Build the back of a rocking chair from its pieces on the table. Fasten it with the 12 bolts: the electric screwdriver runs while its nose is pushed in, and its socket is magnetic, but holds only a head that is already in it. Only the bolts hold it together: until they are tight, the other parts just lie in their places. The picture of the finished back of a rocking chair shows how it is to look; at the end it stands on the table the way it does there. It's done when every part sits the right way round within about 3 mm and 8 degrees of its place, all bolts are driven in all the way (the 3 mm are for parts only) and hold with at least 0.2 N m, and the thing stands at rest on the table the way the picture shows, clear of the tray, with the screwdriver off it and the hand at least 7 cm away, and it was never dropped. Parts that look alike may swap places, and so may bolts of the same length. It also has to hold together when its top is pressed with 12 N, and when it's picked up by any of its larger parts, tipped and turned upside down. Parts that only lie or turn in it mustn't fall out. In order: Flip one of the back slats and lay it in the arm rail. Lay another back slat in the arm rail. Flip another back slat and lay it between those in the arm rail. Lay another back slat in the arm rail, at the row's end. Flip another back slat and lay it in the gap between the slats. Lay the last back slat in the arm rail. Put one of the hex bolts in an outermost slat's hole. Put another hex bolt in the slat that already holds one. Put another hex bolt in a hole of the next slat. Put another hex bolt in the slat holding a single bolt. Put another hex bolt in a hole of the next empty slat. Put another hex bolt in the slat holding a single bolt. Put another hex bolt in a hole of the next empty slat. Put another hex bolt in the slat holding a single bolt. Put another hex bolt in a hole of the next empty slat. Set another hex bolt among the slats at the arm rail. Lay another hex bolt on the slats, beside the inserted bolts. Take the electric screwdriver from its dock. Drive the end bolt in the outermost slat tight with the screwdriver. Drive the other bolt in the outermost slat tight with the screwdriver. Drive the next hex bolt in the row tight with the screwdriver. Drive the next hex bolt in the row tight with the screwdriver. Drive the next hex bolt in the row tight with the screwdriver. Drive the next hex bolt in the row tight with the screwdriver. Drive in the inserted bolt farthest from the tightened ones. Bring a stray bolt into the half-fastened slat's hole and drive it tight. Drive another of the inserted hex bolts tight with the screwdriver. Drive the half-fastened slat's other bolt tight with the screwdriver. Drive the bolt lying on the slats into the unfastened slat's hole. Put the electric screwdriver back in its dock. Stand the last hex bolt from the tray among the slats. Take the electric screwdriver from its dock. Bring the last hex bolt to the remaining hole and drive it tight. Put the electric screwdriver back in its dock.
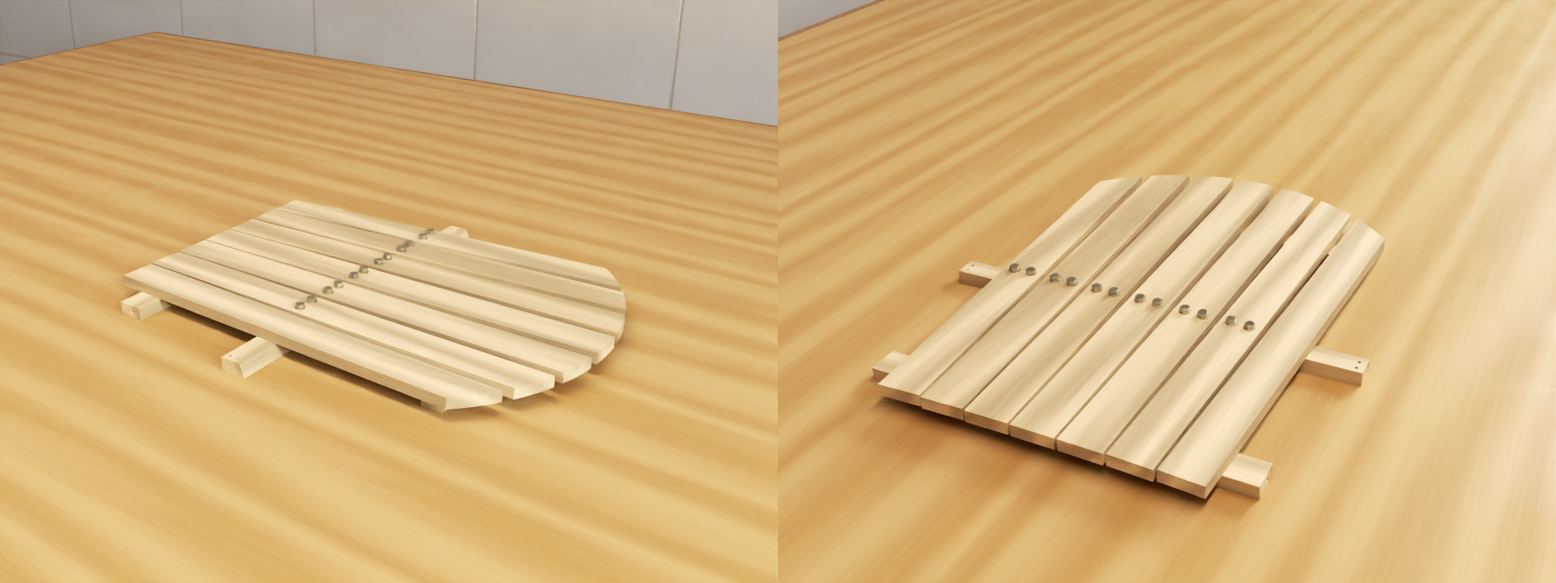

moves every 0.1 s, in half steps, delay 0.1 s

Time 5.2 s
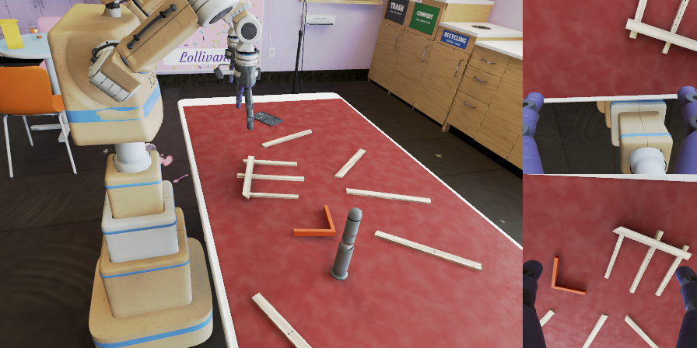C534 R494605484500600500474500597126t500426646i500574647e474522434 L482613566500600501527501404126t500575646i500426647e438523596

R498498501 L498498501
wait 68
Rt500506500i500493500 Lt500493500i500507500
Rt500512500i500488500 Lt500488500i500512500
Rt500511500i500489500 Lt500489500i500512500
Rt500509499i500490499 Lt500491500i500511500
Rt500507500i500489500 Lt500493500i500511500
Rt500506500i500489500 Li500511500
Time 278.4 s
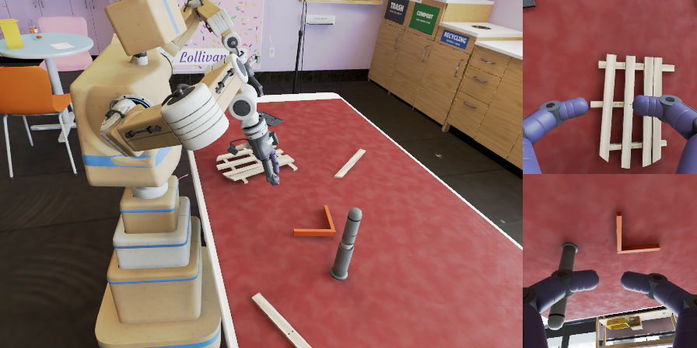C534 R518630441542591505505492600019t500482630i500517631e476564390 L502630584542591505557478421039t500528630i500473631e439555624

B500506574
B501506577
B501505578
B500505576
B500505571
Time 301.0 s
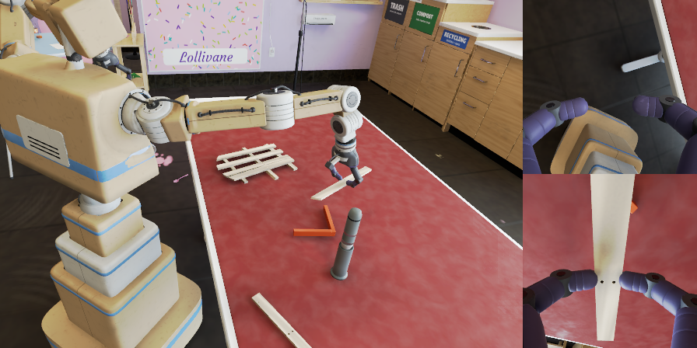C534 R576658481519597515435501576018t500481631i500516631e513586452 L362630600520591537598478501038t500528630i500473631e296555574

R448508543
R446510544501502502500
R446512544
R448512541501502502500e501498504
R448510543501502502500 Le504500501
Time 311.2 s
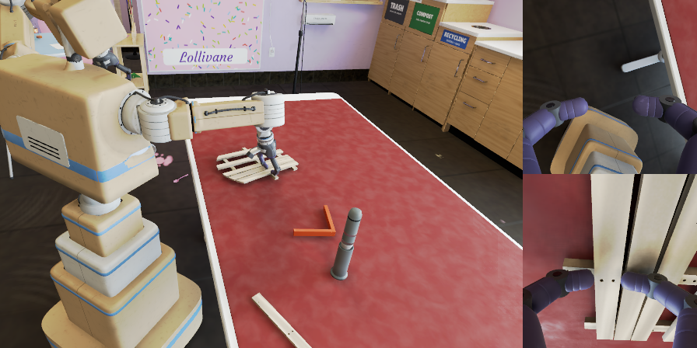C534 R520686534517598514443498582025t500477631i500518631e510596474 L362630600520591537598478501038t500528630i500473631e296555574

Ri500504501
Ri500504501
Ri500504501
R499496498t500496500i500508501
R499482498i500509500
R499462498i500509500
R499452498i500502499
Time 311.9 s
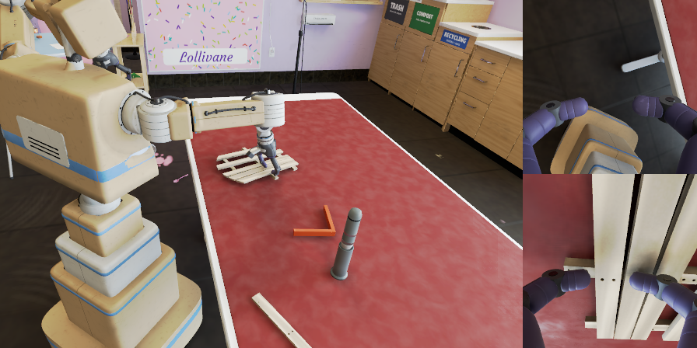C534 R520685533517598514443498582034t500475631i500525631e510596474 L362630600520591537598478501038t500528630i500473631e296555574

R499452498i500498500
R500466498
hold
R499496498
Ri500499500
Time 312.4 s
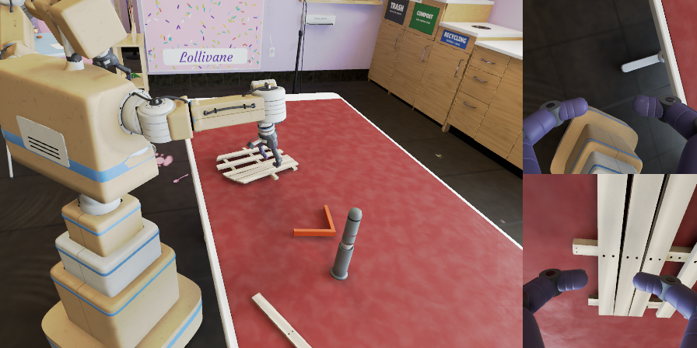C534 R520675533517597514443498582039t500472631i500528631e510592473 L362630600520591537598478501038t500528630i500473631e296555574

hold
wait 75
R498482500e497484505
R498454500e495464503
R499434498e492448500
R499426498e490440499
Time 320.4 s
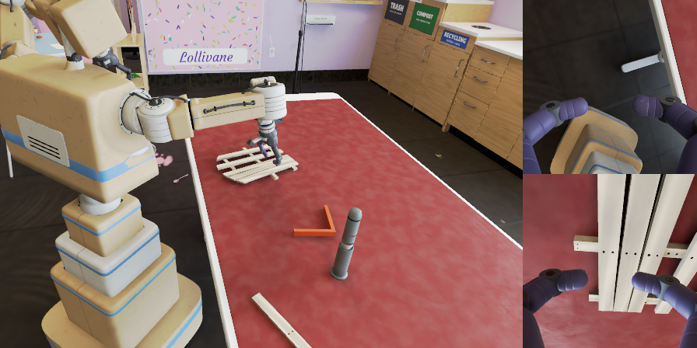C534 R520672533517597514443498582038t500472631i500527631e510588473 L362630600520591537598478501038t500528630i500473631e296555574

R499440498
R498468500
R499494498
hold
hold
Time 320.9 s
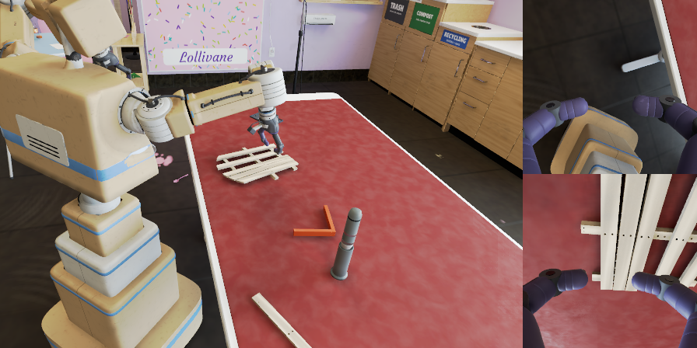C534 R520661533517598514443498582038t500472631i500527631e509579472 L362630600520591537598478501038t500528630i500473631e296555575

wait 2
B500500499
B498497490
B495493475
B492489459
B490486446
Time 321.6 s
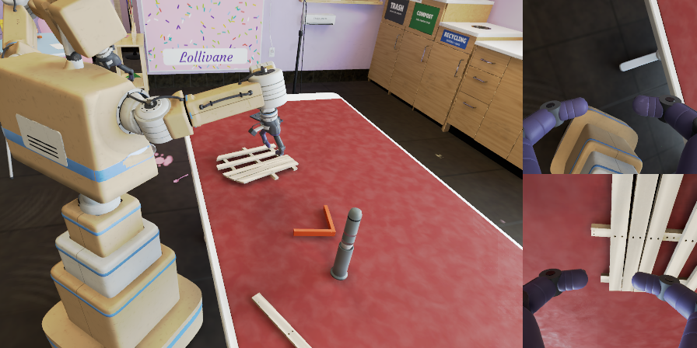C534 R522661527518598513446499584038t500472631i500527631e509579466 L367630599522591536597478497038t500528630i500473631e300555576

B488483435
B486481430
B486481430
B487483434
B489485443
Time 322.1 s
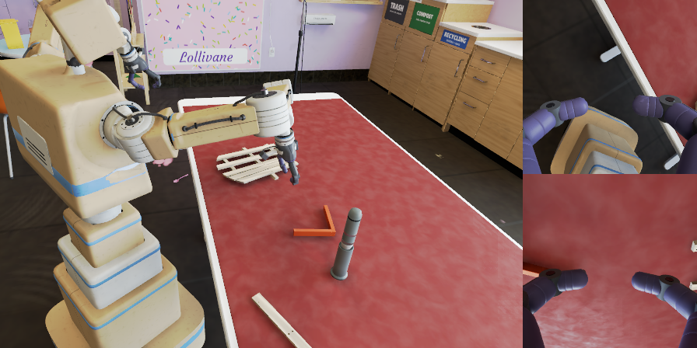C534 R534661482520598509466498594038t500472631i500527631e507579426 L399630588529591531594478475038t500528630i500473631e328555580

B492488457
B495492472
B498497487
B499496487
B498491475
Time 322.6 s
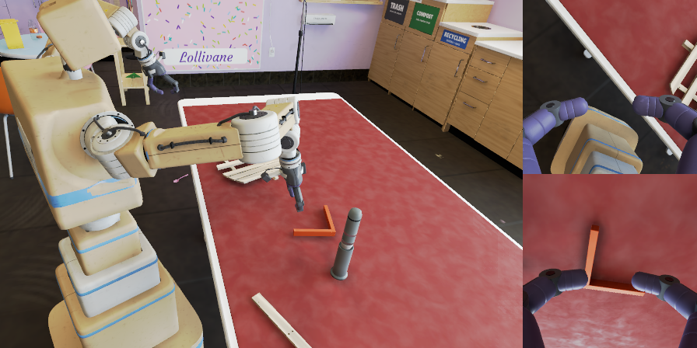C534 R535661454521598506479498598038t500472631i500527631e501579403 L416630578533591526590478462038t500528630i500473631e345555580

B497486458
B496483446
B495480437
B495478431
B495477430
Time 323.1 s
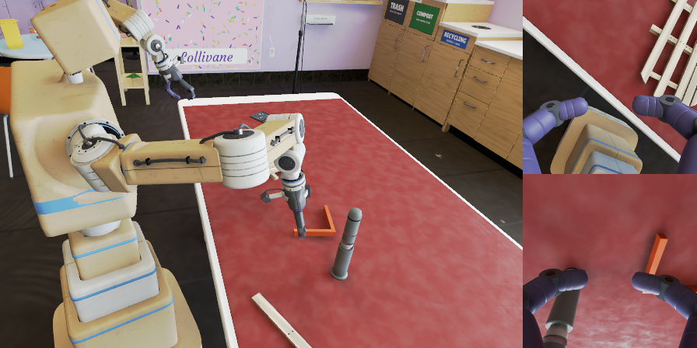C534 R535661423522598503495498600038t500472631i500527631e493579377 L438630564537591521583478448038t500528630i500473631e368555577

B495479438
B495482445
B497487460
B498492475
hold
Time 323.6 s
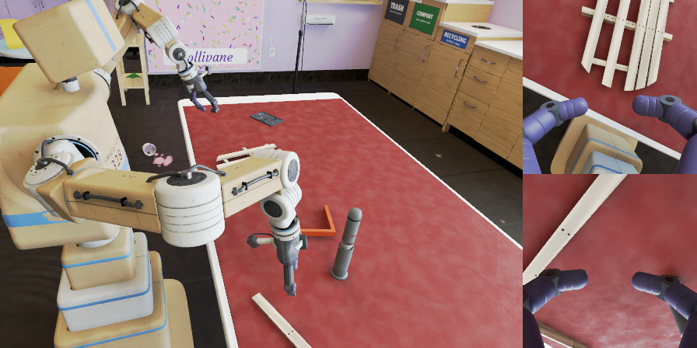C534 R528661381522598498516498599038t500472631i500527631e476579345 L462630539540591513570478432038t500528630i500473631e397555568

hold
hold
hold
hold
hold
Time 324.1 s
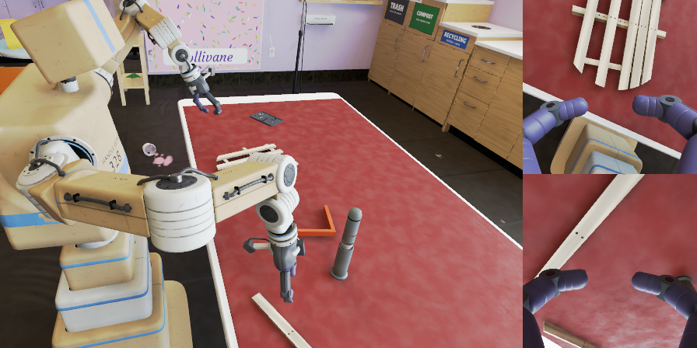C534 R526661378522598498518498598038t500472631i500527631e475579343 L464630538541591512569478431038t500528630i500473631e399555567

hold
hold
hold
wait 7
R500502492501508502500
R501510480505520505500e502498507
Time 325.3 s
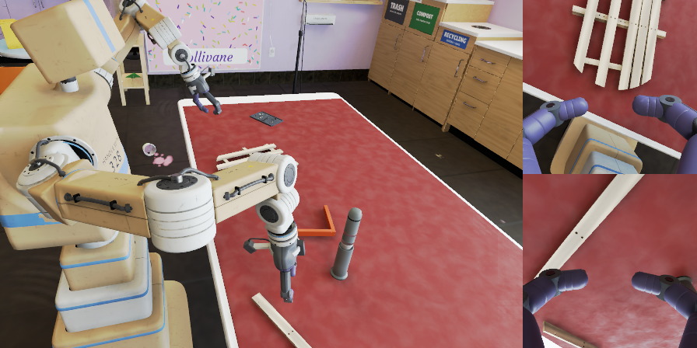C534 R526661378522598498518498598038t500472631i500527631e475579343 L464630538541591512569478431038t500528630i500473631e399555567

R507522463507540512500
R513532448510556517500
R514538437510566519500
R513540433508568518500
R511530449505554514500
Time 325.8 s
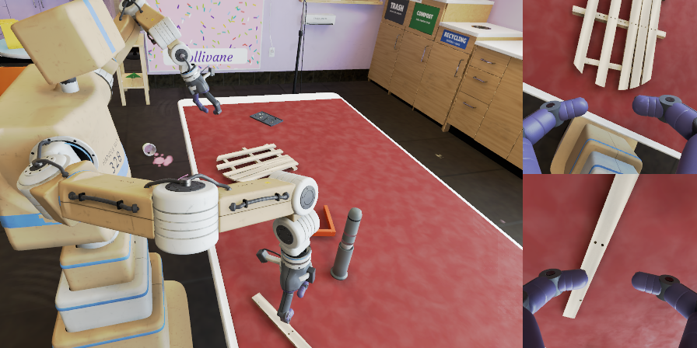C534 R529668367509600498556497583038t500472631i500527631e477583345 L464630538541591512569478431038t500528630i500473631e399555567

R507520465504538509500
R504508483501518504500
hold
hold
hold
